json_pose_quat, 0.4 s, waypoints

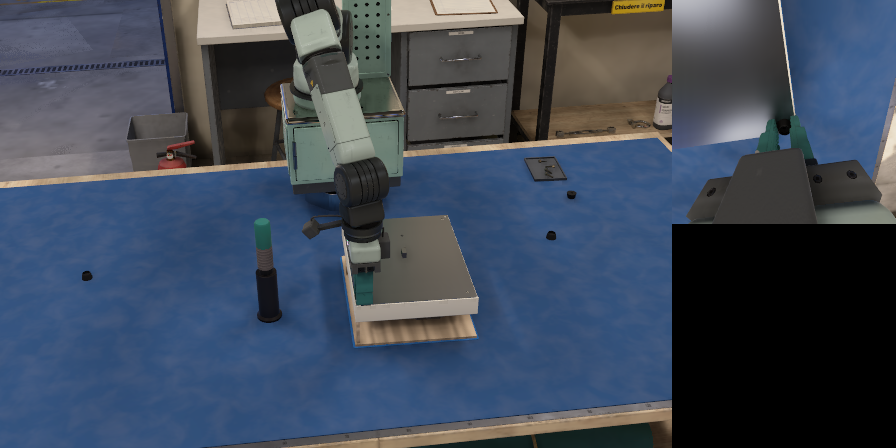R 561 -29 105, 1 0 -100, 100 -1 1, 20. Camera 1823 -196 1024, -85 8 -52, 11 99 -3
{"arm": {"position": [0.561, -0.029, 0.105], "rotation": [0.002, 0.711, 0.704, 0.004], "gripper": 0.020}}

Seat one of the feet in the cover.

{"arm": {"rotation": [0.002, 0.711, 0.704, 0.008], "gripper": 0.030}}
